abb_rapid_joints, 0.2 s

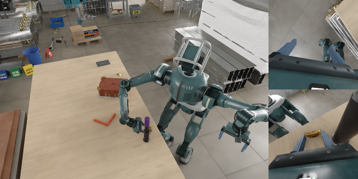R joints 76 37 -95 81 -40 77 -99, 408 -74 16, -53 65 -54, 77 63 0, 53. L joints 155 73 -125 93 -71 116 -160, 365 448 292, 0 0 -100, 0 -100 0, 110. Torso joints 254. Base. Camera 1149 453 1185, -57 -51 -65, -65 76 -2
T_ROB_R: MoveAbsJ [76.4,37.4,-95.0,81.0,-39.8,77.4,-99.2], vmax, fine, tool0;
T_ROB_R: g_MoveTo 52.5;
T_ROB_L: MoveAbsJ [154.7,72.5,-125.4,93.4,-70.7,116.0,-160.4], vmax, fine, tool0;
T_ROB_L: g_MoveTo 110.0;
Set_torso [254.5];
Set_base [0.0,0.0,0.0];

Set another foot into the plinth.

T_ROB_R: MoveAbsJ [78.1,38.8,-94.1,83.0,-39.2,77.9,-96.9], vmax, fine, tool0;
T_ROB_R: g_MoveTo 42.6;
T_ROB_L: MoveAbsJ [154.6,72.5,-125.4,93.4,-70.6,116.0,-160.4], vmax, fine, tool0;
